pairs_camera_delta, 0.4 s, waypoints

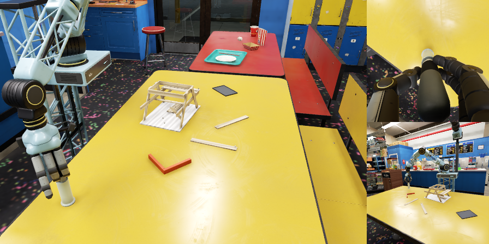R -418 162 923, 9 87 49, 47 40 -79, 25, tips 0 -22 175, 30 18 177, 0 27 178, -30 95 176. Base. Camera 729, -1 -87 -49

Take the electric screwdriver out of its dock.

position x=+0 y=-28 z=-16 grip=-15 thumb thumb_x=+0 thumb_y=+24 thumb_z=-11 index index_x=+0 index_y=-20 index_z=-8 middle middle_x=+0 middle_y=-22 middle_z=-8 ring ring_x=+0 ring_y=+0 ring_z=+0 | base forward=+0 left=+0 turn_left=+0.0
